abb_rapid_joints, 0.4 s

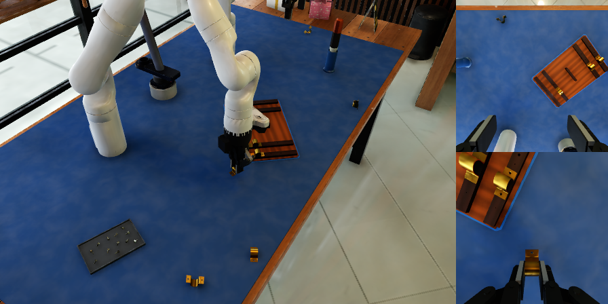R joints 26 35 17 108 -15 39 69, 477 -227 832, -1 -1 -100, 93 -36 0, 18. L joints -4 11 -31 87 6 83 154, 415 198 1113, 0 0 -100, 0 -100 0, 85. Camera 875 -877 1617, -40 60 -70, 83 55 0
T_ROB_R: MoveAbsJ [25.5,35.5,16.8,108.2,-14.9,38.9,68.8], vmax, fine, tool0;
T_ROB_R: g_MoveTo 17.6;
T_ROB_L: MoveAbsJ [-4.4,11.3,-30.6,87.2,5.8,83.1,153.6], vmax, fine, tool0;
T_ROB_L: g_MoveTo 85.4;

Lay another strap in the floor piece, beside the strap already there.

T_ROB_R: MoveAbsJ [37.0,39.9,22.2,97.5,-19.2,46.9,47.7], vmax, fine, tool0;
T_ROB_R: g_MoveTo 12.7;
T_ROB_L: MoveAbsJ [-4.5,11.2,-30.6,87.3,5.7,83.0,153.7], vmax, fine, tool0;
